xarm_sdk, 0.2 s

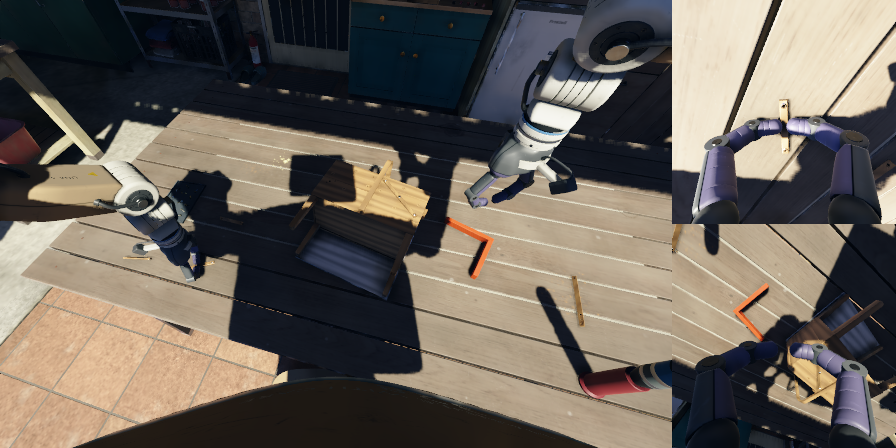R 418 -280 251, 0 0 -100, -29 96 1, 12, tips 0 -15 130, 0 14 130. L 413 356 -3, 0 0 -100, 96 27 0, 4, tips 0 11 128, 0 -10 129. Base. Head 0 55. Camera 91 0 656, 57 0 -82, 0 -100 0
right.set_servo_cartesian([418.4, -280.0, 251.3, 179.7, 0.0, -163.0])
right.set_gripper_position(79)
right.move_thumb(0.0, -14.7, 129.6)
right.move_index(0.0, 13.7, 130.1)
left.set_servo_cartesian([413.4, 356.0, -3.3, 179.8, -0.2, 105.6])
left.set_gripper_position(28)
left.move_thumb(0.0, 11.1, 128.4)
left.move_index(0.0, -9.7, 128.8)
base.move(0.0, 0.0, 0.0)
head.move(0.0, 55.0)

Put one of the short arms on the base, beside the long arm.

right.set_servo_cartesian([418.3, -279.7, 251.4, 179.7, 0.0, -163.0])
right.set_gripper_position(80)
right.move_thumb(0.0, -15.0, 129.6)
right.move_index(0.0, 13.1, 130.1)
left.set_servo_cartesian([412.6, 356.1, -4.0, 179.8, -0.2, 105.6])
left.set_gripper_position(1)
left.move_thumb(0.0, 9.5, 128.1)
left.move_index(0.0, -8.0, 128.6)
base.move(0.0, 0.3, 0.0)
